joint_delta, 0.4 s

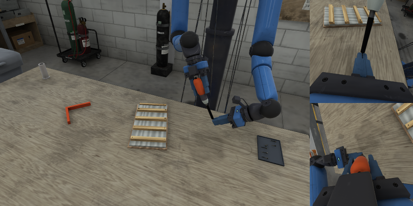R joints -27 6 107 15 -82 33, 496 54 212, 34 44 -83, 1 -88 -47, 39. L joints 14 16 60 52 -92 70, 498 141 77, 0 -81 -59, -100 -1 1, 1. Torso joints 762. Base. Camera 1239 183 665, -74 -35 -58, -43 90 1

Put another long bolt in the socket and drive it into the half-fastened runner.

R497498493501510502462 L499500502505497500499 B500500500
